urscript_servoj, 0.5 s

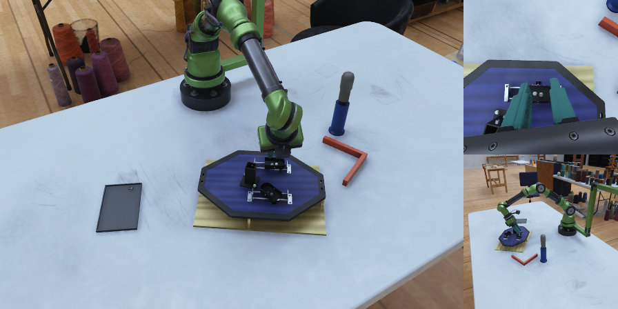R joints 13 47 7 69 -28 110 -22, 440 -19 109, -41 28 -87, 41 91 10, 28. Camera 1015 -469 768, -64 36 -68, 49 87 -1
servoj([0.2228, 0.8161, 0.1285, 1.2119, -0.4894, 1.9266, -0.3781])
rq_move(178)

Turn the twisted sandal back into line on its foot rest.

servoj([0.2209, 0.8096, 0.1287, 1.2033, -0.4984, 1.9473, -0.3844])
rq_move(91)
